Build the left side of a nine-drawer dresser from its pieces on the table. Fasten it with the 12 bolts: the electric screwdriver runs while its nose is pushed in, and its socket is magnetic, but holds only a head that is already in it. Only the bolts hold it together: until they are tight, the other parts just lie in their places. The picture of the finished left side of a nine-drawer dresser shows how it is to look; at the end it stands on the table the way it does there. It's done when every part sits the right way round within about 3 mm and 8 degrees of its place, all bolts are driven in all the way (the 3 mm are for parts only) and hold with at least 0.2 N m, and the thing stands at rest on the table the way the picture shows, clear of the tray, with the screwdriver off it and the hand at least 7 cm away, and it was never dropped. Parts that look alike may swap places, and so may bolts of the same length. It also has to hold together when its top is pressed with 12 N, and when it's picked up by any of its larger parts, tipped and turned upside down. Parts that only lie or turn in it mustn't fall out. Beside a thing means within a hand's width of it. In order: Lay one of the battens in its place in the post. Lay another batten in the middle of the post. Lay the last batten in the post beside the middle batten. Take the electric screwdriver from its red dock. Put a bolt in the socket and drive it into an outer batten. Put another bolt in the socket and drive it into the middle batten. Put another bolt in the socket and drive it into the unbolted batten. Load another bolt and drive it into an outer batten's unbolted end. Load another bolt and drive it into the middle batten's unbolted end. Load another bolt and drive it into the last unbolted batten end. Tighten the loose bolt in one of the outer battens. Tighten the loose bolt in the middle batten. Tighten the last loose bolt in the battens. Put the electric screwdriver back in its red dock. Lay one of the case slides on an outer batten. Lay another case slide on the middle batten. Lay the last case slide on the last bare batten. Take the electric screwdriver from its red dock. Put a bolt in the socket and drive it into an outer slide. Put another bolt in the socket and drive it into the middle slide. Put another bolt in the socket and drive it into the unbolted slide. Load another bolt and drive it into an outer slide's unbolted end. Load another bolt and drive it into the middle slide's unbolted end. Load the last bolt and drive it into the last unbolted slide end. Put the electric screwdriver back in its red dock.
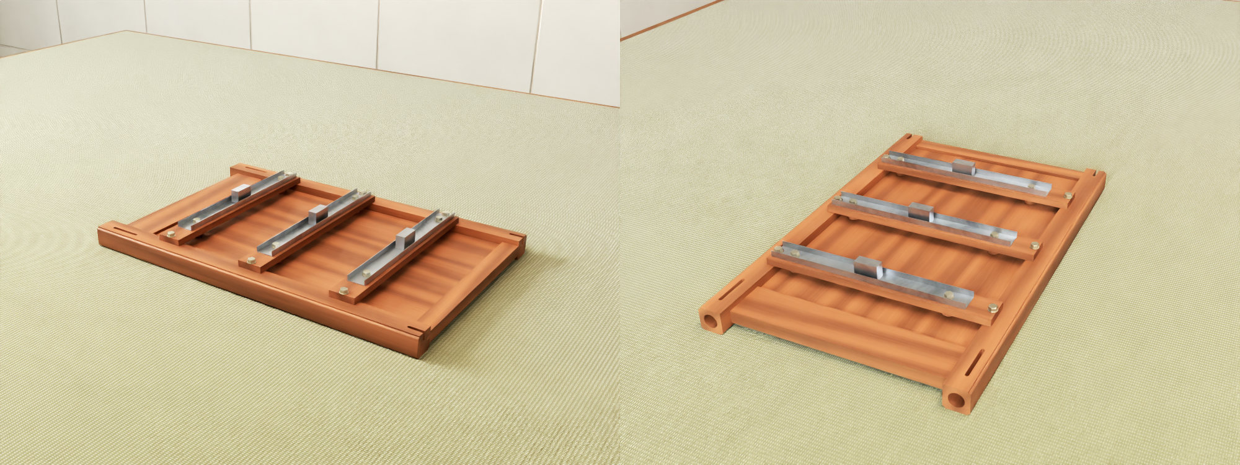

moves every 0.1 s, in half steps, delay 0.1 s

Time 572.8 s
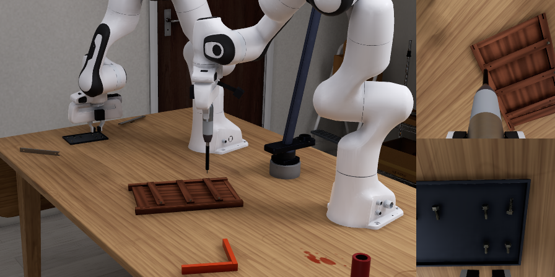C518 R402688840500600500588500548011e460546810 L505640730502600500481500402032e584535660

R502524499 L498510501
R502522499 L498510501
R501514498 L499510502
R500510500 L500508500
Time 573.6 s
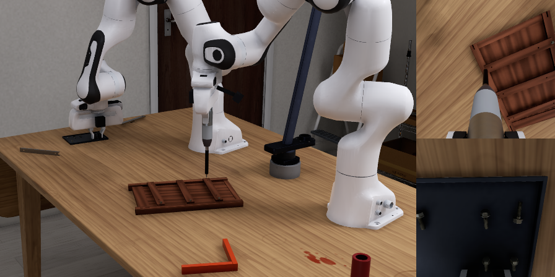C518 R403694840500600500588500548011e455549810 L504644730502600500481500402032e583534664

R500502500
hold
hold
hold
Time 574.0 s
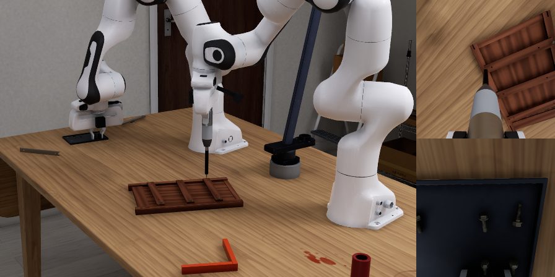C518 R403694840500600500588500548011e455550810 L504643730502600500481500402032e583534664

hold
R500502500
Re498504493
R500502500
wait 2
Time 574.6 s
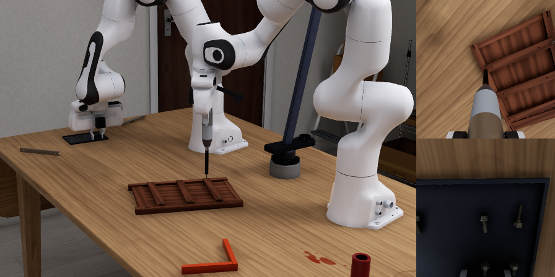C518 R403695840500600500588500548011e455550809 L504643730502600500481500402032e583534664

R500500500500500500489
hold
hold
hold
hold
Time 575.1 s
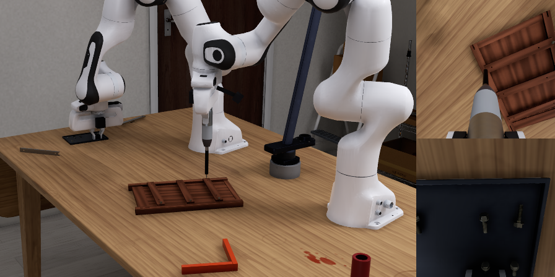C518 R403695840500600500588500548002e455550809 L504643730502600500481500402032e583534664

hold
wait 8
L499498498
hold
hold
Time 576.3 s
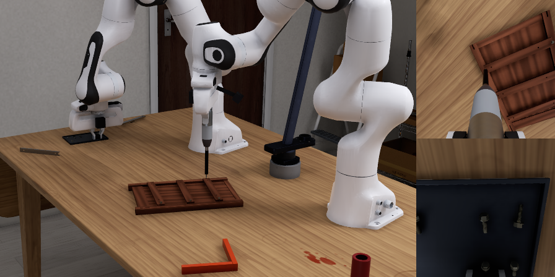C518 R403695840500600500588500548002e455550809 L504643730502600500481500402032e583534664

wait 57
L500500500
L500502500
L500504500
L500504500
L500504500
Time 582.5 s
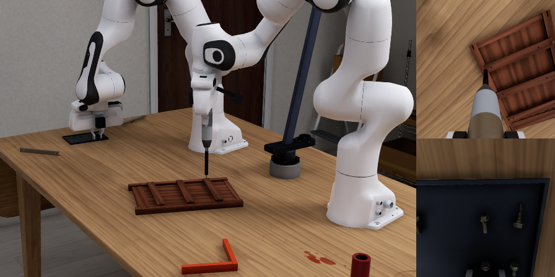C518 R403695840500600500588500548002e455550809 L504644730502600500481500402032e583534664

hold
hold
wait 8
L501500498
L499494498
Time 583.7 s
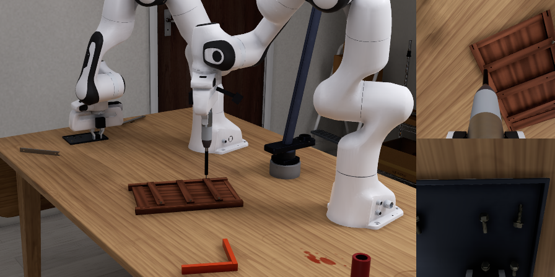C518 R403695840500600500588500548002e455550809 L504644730502600500481500402032e583534665

L499494498
hold
hold
L500498500
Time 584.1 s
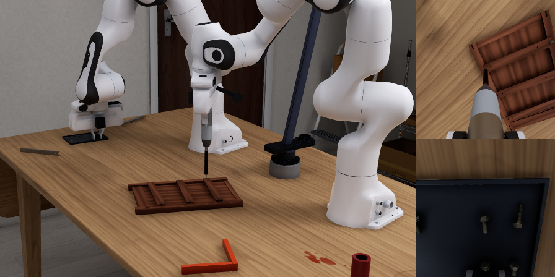C518 R403695840500600500588500548002e455550809 L504643729502600500481500402032e583535664

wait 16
L502498501
hold
hold
hold
hold
hold
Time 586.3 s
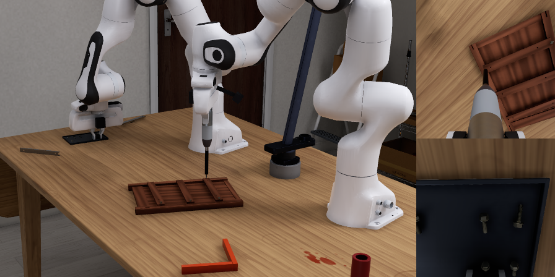C518 R403695840500600500588500548002e455550809 L504643729502600500481500402032e583535663

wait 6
L500500500
L500502500
L500504500
hold
L500502500
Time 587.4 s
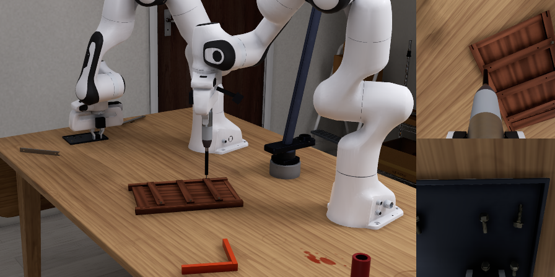C518 R403695840500600500588500548002e455550809 L504644730502600500481500402032e583535664

L500504500
hold
hold
hold
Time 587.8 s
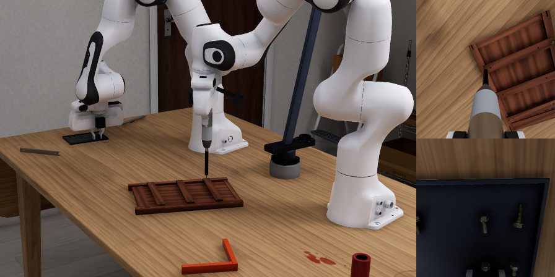C518 R403695840500600500588500548002e455550809 L504644730502600500481500402032e583534664

hold
hold
hold
hold
hold
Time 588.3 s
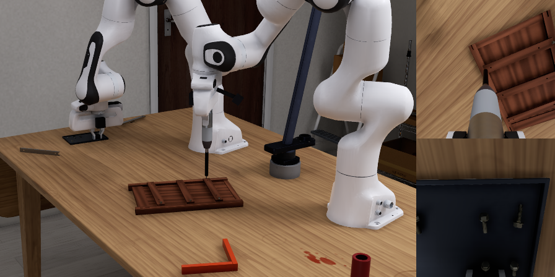C518 R403695840500600500588500548002e455550809 L504645730502600500481500402032e583534665

hold
hold
L500494500
L500490500
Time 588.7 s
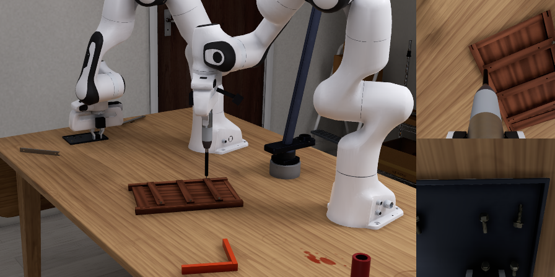C518 R403695840500600500588500548002e455550809 L504645729502600500481500402032e583534664

L500490500
hold
L498498501
hold
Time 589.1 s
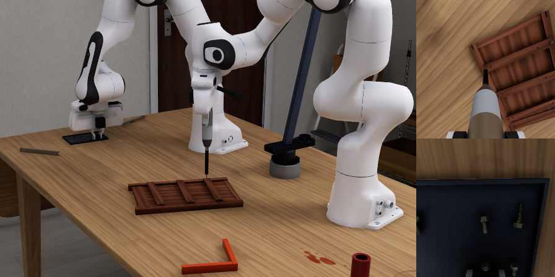C518 R403695840500600500588500548002e455550809 L504643729502600500481500402032e583535663

hold
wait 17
L498500499
hold
L500502500
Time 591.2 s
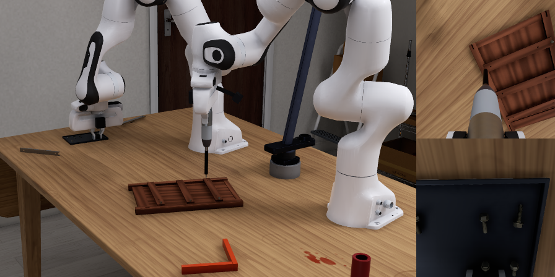C518 R403695840500600500588500548002e455550809 L504644729502600500481500402032e583535664

L500502500
L500504500
hold
hold
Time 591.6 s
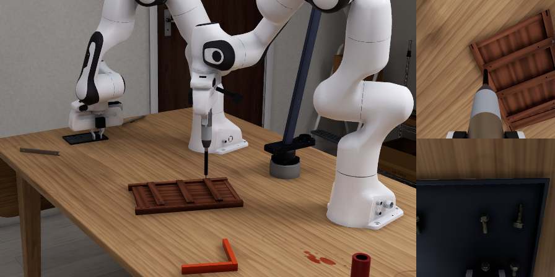C518 R403695840500600500588500548002e455550809 L504644730502600500481500402032e583534664

hold
hold
hold
hold
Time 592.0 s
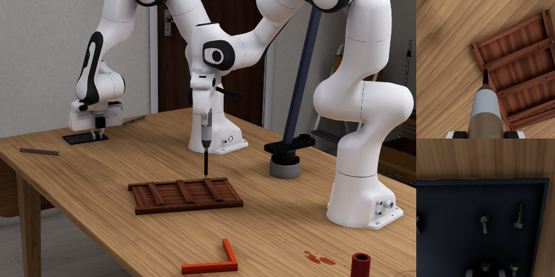C518 R403695840500600500588500548002e455550809 L504644730502600500481500402032e583534664

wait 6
L500498500
L500494500
hold
L500496500
L502498501
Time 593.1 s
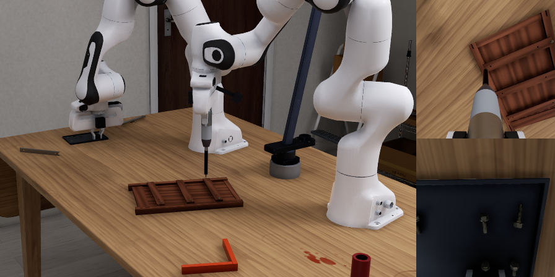C518 R403695840500600500588500548002e455550809 L504643730502600500481500402032e583535664

L504498501
hold
hold
hold
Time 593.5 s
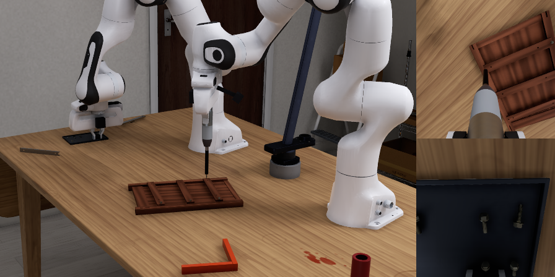C518 R403695840500600500588500548002e455550809 L504643730502600500481500402032e583535663

hold
hold
hold
hold
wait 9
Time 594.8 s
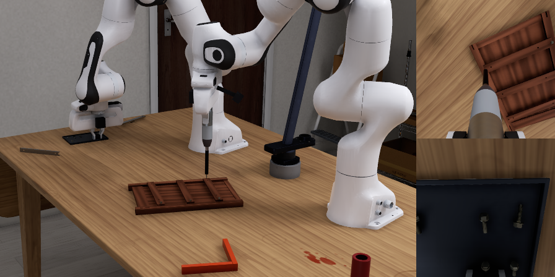C518 R403695840500600500588500548002e455550809 L504643730502600500481500402032e583535663

hold
L502498501
hold
hold
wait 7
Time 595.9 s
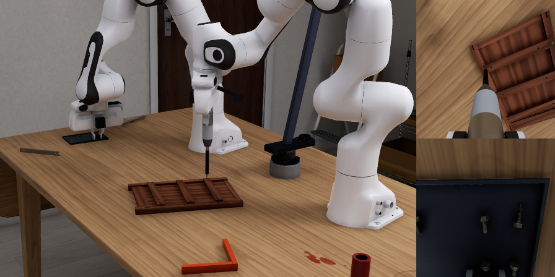C518 R403695840500600500588500548002e455550809 L505643730502600500481500402032e583535663

L499498502
hold
hold
hold
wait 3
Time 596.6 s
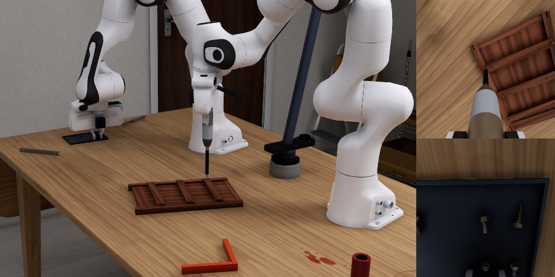C518 R403695840500600500588500548002e455550809 L505643730502600500481500402032e583535663

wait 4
L500500500
L500502500
L500502500
L500502500
L500504500
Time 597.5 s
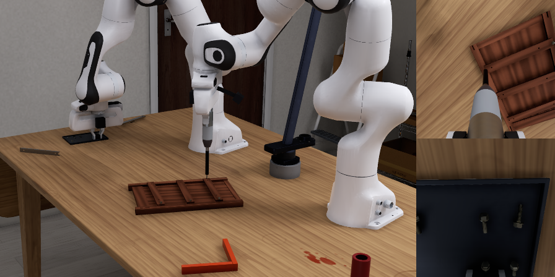C518 R403695840500600500588500548002e455550809 L505644730502600500481500402032e583535664

L500504500
hold
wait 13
L501502498
L501500498
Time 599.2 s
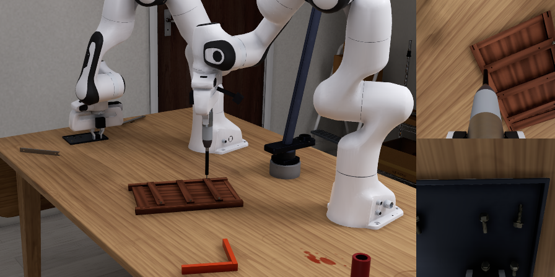C518 R403695840500600500588500548002e455550809 L505644730502600500481500402032e583535664

L501496498
L500494500
L498488501
L498484501
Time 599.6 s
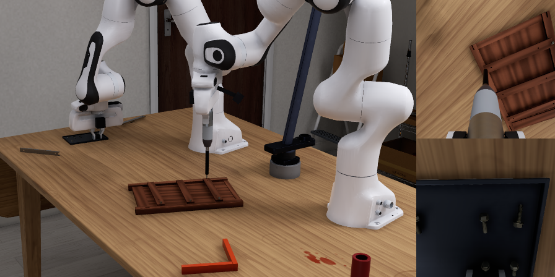C518 R403695840500600500588500548002e455550809 L505643730502600500481500402032e583535663

L498482499
L498484499
L498486499
L498490499
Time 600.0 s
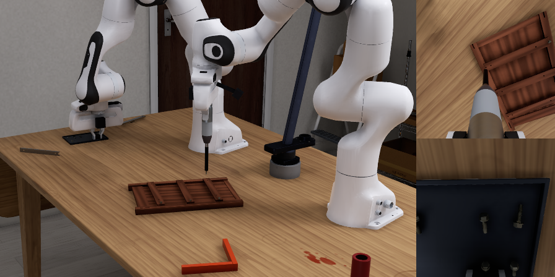C518 R403695840500600500588500548002e455550809 L504640730502600500481500402032e584535660

hold
hold
L500498500
hold
